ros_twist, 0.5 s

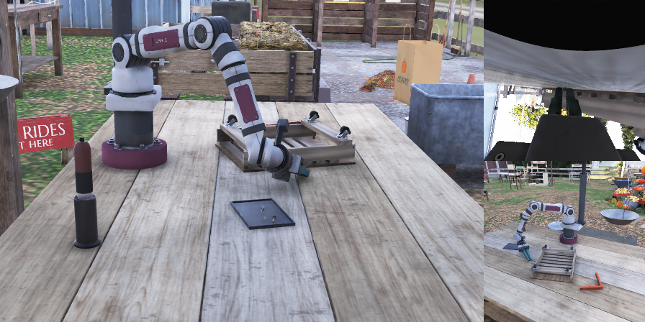R 433 -123 14, 46 78 -43, -86 51 0, 7. Camera 271 -1607 475, 1 96 -28, 100 0 2

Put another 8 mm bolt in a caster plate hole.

twist: {linear: {x: -0.001, y: 0.002, z: 0.008}, angular: {x: -0.01, y: -0.01, z: 0.01}}
gripper: {position: 0.004}
